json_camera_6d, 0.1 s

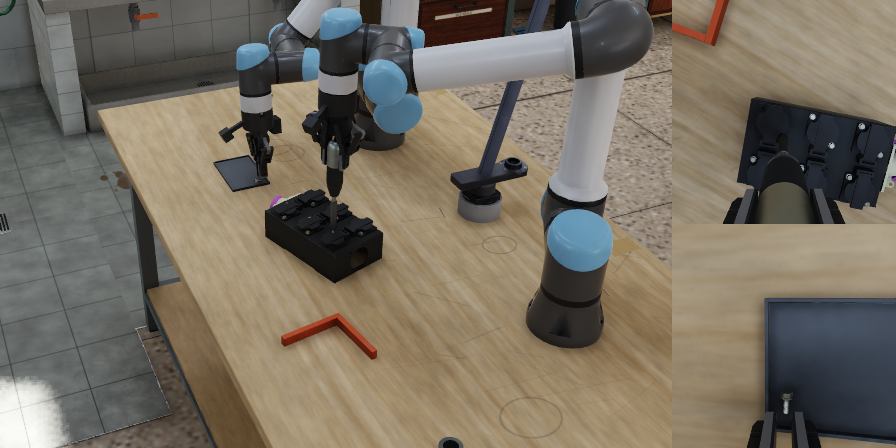R -181 -139 2270, 4 90 44, -42 -38 82, 10. L -2 -137 1873, -4 84 54, -80 -35 48, 34. Camera 1946, 2 -83 -55
{"right": {"position": [-0.181, -0.139, 2.270], "rotation": [-0.905, 0.220, -0.365, -0.424, -0.382, 0.821], "gripper": 0.010}, "left": {"position": [-0.002, -0.137, 1.873], "rotation": [-0.594, 0.417, -0.688, -0.804, -0.345, 0.484], "gripper": 0.034}}

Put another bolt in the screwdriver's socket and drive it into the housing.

{"right": {"position": [-0.181, -0.139, 2.270], "rotation": [-0.905, 0.219, -0.365, -0.424, -0.382, 0.821], "gripper": 0.010}, "left": {"position": [-0.002, -0.136, 1.873], "rotation": [-0.594, 0.417, -0.688, -0.804, -0.345, 0.484], "gripper": 0.024}}
